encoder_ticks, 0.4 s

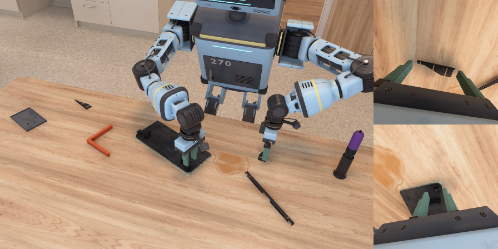R joints 109 11 -80 68 -103 93 -9, 594 -47 71, -2 1 -100, 90 -43 -2, 33. L joints 134 48 -125 127 -97 65 -16, 399 223 31, 0 0 -100, 100 -7 0, 110. Torso joints 362. Base. Camera 1392 179 942, -73 -22 -65, -30 95 1
3283,2170,1139,2818,877,3107,1943,33,3577,2596,620,3489,941,2783,1860,110,362,0,0,2048

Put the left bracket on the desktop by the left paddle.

3283,2170,1139,2818,877,3107,1943,33,3554,2589,615,3478,917,2770,1868,110,362,0,0,2048
